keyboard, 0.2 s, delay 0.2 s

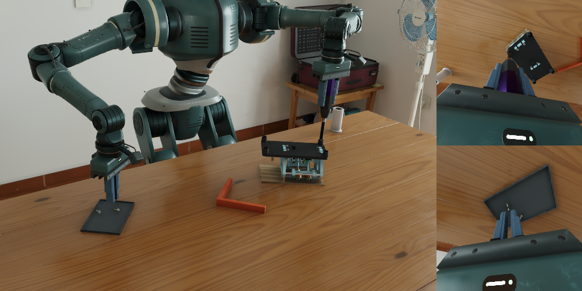R -242 642 1110, 0 100 1, -34 1 -94, 9. L 336 458 1389, -1 100 0, -82 0 -57, 32. Base. Camera 688, 2 40 91, 100 -4 0

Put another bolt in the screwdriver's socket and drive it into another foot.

L> f4 s1 x32
